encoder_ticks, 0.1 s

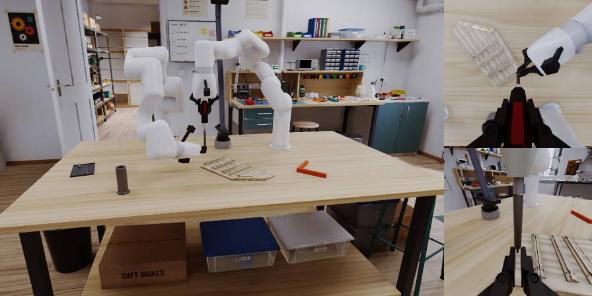R joints -10 29 7 126 44 92 -160, 338 -162 858, -63 75 -22, 77 64 0, 8. L joints -59 -36 98 91 36 84 37, 322 -142 1043, 0 0 -100, 0 -100 0, 28. Camera 1562 -283 1245, -94 17 -30, 17 98 0
1936,2378,2131,3484,2548,3100,229,8,1377,1638,3166,3082,2455,3007,2473,28

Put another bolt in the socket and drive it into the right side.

1927,2387,2122,3463,2534,3113,239,9,1385,1641,3160,3089,2453,3005,2473,0
